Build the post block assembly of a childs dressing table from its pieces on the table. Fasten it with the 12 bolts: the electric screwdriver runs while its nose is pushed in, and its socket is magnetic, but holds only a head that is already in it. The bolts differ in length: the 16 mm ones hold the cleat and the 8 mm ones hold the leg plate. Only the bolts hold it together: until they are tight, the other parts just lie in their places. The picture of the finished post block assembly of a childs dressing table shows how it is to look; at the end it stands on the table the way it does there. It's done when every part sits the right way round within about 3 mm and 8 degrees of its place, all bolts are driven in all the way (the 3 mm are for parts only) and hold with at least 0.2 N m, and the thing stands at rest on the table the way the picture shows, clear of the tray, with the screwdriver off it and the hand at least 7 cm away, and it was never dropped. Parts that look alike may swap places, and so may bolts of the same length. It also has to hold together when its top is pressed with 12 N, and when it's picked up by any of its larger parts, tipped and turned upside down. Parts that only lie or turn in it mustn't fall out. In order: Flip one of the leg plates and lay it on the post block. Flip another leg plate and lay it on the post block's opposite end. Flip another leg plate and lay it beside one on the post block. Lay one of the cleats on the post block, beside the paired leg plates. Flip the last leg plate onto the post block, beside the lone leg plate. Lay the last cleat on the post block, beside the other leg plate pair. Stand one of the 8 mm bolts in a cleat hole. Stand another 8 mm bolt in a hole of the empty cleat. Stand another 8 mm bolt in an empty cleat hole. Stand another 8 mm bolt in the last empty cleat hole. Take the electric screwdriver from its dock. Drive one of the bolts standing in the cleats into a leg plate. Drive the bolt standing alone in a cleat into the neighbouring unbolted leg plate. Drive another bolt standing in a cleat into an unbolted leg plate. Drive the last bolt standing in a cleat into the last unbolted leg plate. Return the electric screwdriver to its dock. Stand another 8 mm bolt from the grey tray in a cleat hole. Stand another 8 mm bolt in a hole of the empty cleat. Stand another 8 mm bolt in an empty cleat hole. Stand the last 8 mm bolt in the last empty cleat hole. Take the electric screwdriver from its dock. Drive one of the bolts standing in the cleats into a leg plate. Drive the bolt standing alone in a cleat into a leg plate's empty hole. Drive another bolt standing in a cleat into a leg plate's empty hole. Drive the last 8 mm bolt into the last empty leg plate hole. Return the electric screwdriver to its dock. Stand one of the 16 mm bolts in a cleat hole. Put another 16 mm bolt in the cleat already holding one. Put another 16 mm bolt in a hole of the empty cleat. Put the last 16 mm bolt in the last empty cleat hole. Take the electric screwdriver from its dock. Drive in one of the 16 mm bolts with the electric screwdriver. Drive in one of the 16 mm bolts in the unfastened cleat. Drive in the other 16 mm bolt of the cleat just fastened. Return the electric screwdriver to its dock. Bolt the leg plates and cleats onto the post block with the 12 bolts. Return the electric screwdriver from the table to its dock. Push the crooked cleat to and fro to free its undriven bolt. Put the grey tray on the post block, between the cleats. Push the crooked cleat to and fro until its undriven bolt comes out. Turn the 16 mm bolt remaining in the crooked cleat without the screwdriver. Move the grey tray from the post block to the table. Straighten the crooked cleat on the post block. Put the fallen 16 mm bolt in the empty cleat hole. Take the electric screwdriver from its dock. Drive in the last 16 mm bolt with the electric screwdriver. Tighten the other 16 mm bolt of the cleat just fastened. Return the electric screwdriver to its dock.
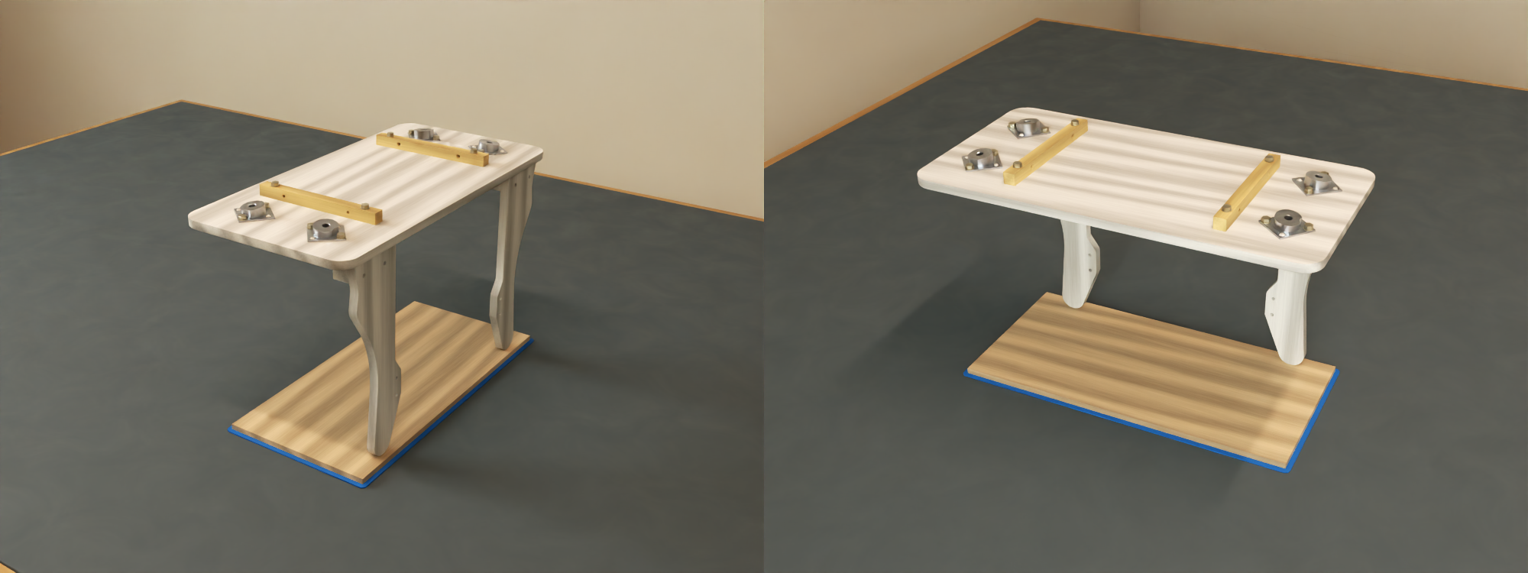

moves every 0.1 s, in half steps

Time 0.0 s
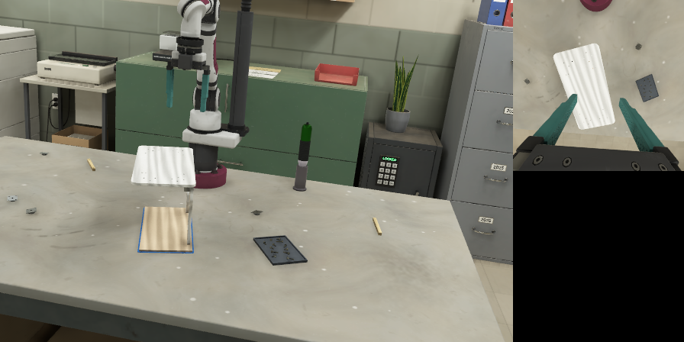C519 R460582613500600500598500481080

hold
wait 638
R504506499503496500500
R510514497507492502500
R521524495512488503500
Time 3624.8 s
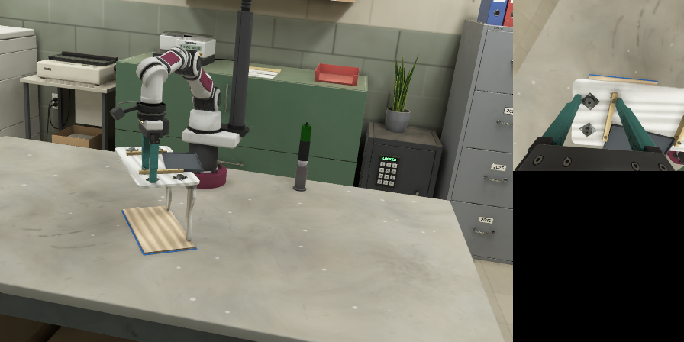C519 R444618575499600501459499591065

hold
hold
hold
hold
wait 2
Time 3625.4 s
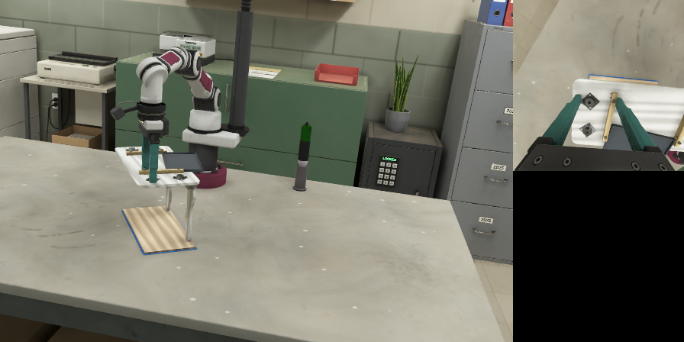C519 R444618575499600501459499591065

hold
hold
hold
hold
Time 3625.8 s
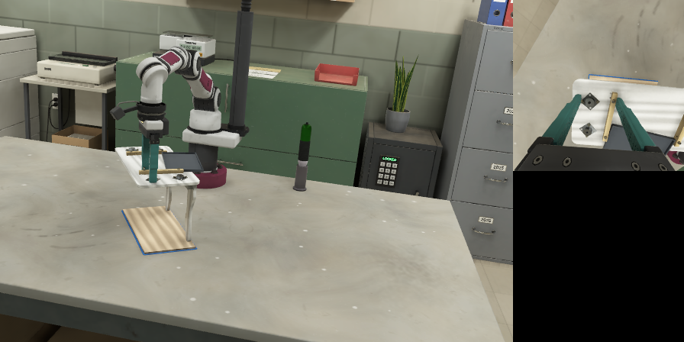C519 R444618575499600501459499591065

hold
hold
hold
hold
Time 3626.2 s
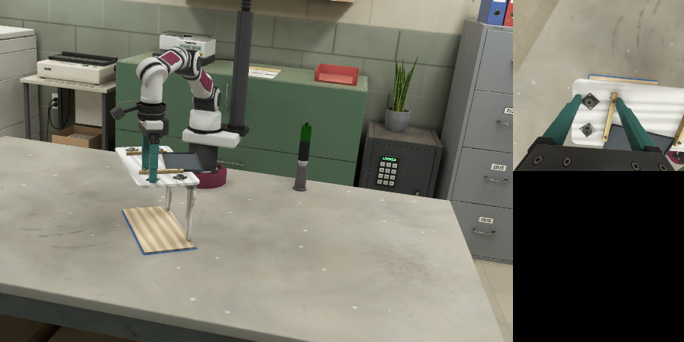C519 R444618575499600501459499591065

hold
hold
hold
hold
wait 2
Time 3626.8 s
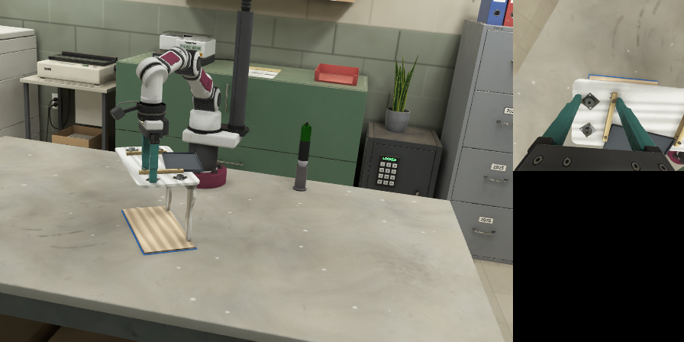C519 R444618575499600501459499591065

hold
hold
hold
hold
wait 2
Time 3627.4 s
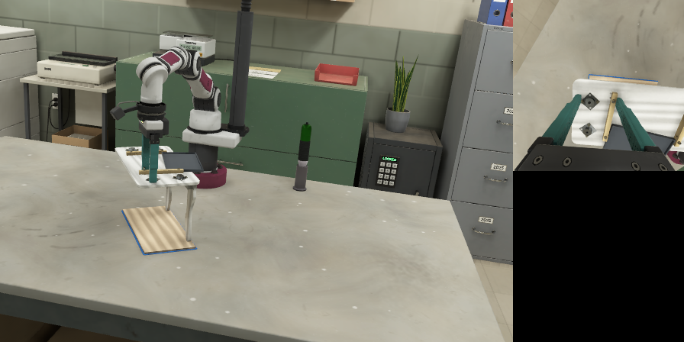C519 R444618575500600501459499591065

hold
hold
hold
hold
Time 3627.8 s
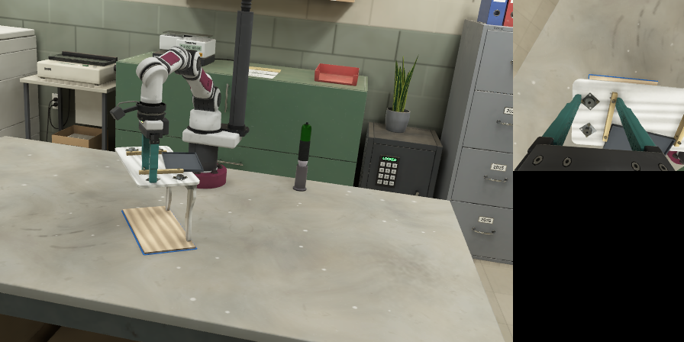C519 R444618575500600501459499591065

hold
hold
hold
hold
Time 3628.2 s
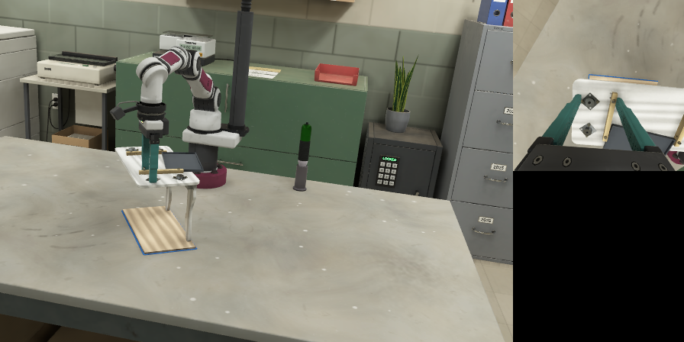C519 R444618575500600501459499591065

hold
hold
hold
hold
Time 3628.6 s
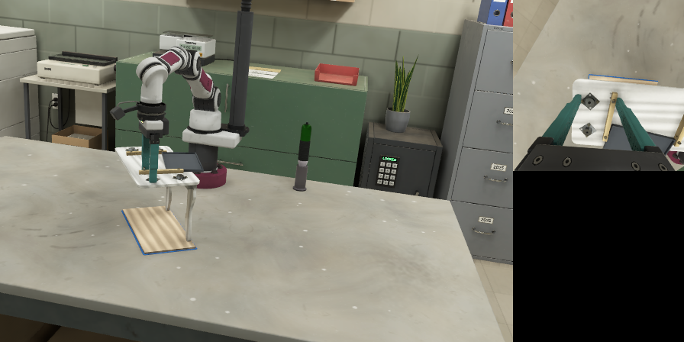C519 R444618575500600501459499591065

hold
hold
hold
hold
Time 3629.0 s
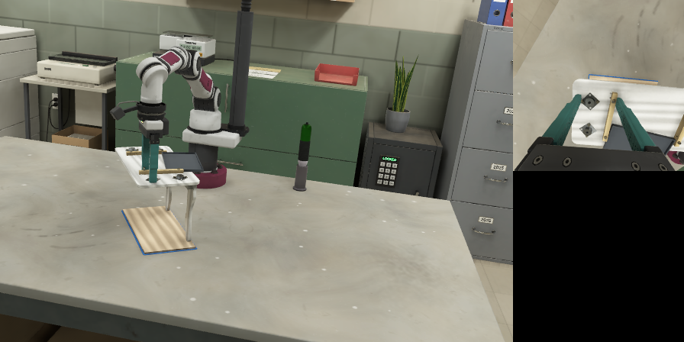C519 R444618575500600501459499591065

hold
hold
hold
hold
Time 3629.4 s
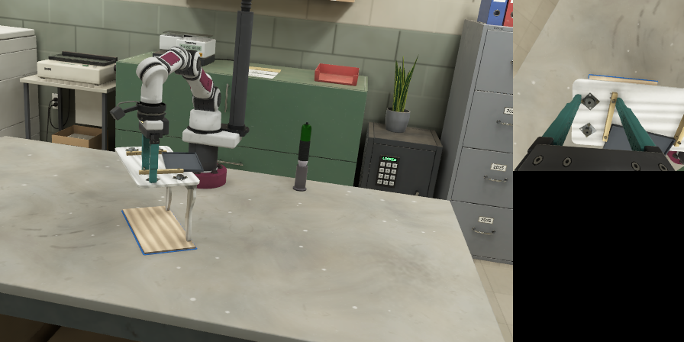C519 R444618575499600501459499591065

hold
hold
hold
hold
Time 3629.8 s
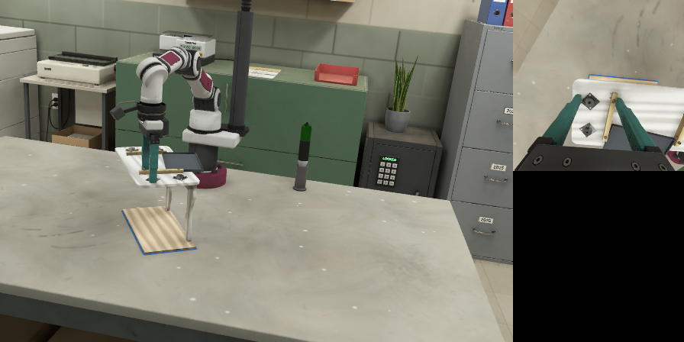C519 R444618575499600501459499591065

hold
hold
hold
hold
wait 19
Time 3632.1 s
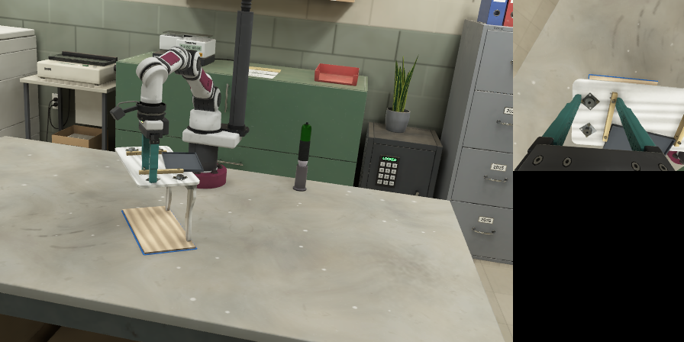C519 R444618575500600501459499591065

hold
hold
hold
hold
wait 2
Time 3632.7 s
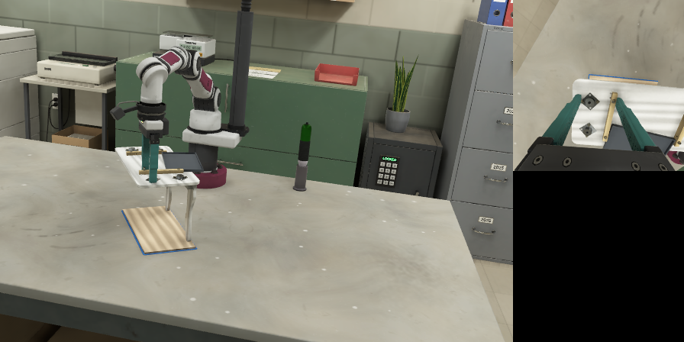C519 R444618575500600501459499591065

hold
hold
hold
hold
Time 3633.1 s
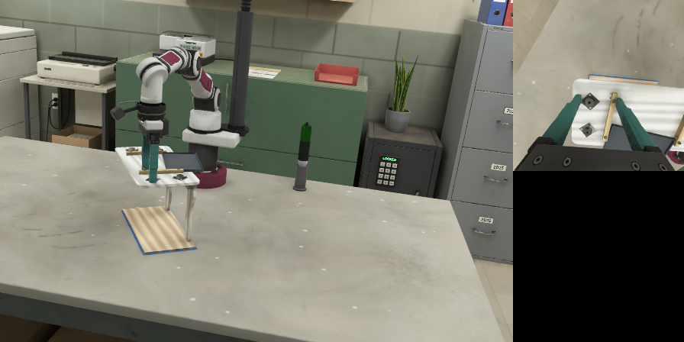C519 R444618575500600501459499591065

hold
hold
hold
hold
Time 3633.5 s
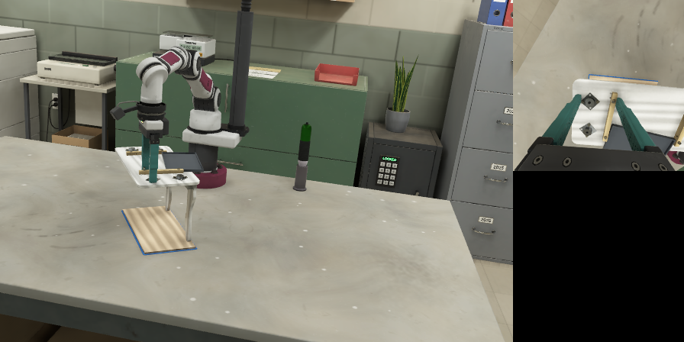C519 R444618575500600501459499591065

hold
hold
hold
hold
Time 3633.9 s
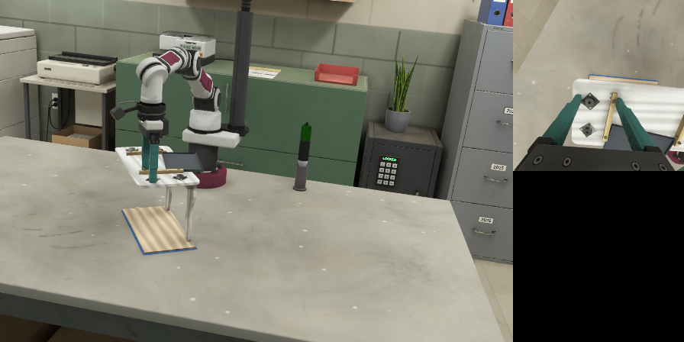C519 R444618575500600501459499591065

hold
hold
hold
hold
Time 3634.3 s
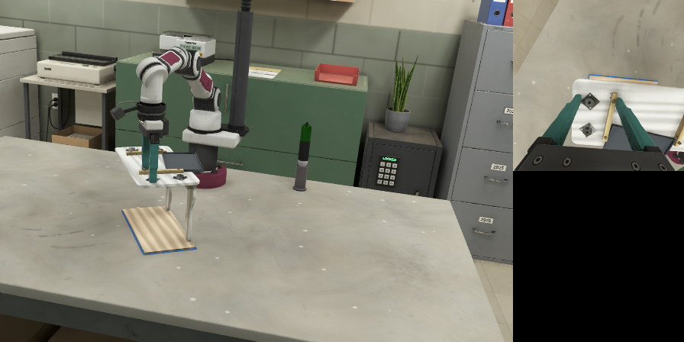C519 R444618575500600501459499591065

hold
hold
hold
hold
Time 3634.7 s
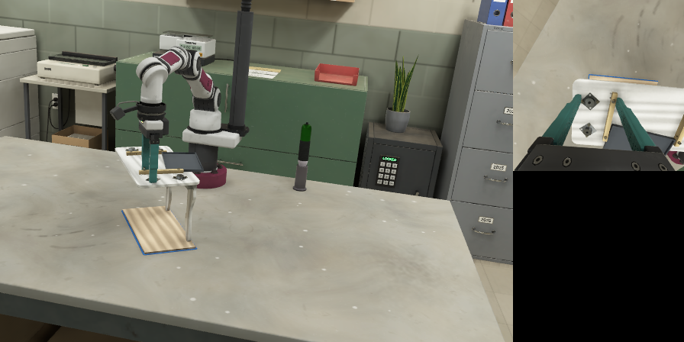C519 R444618575500600501459499591065

hold
hold
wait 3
R500500500500496500514
R500500500500496500511
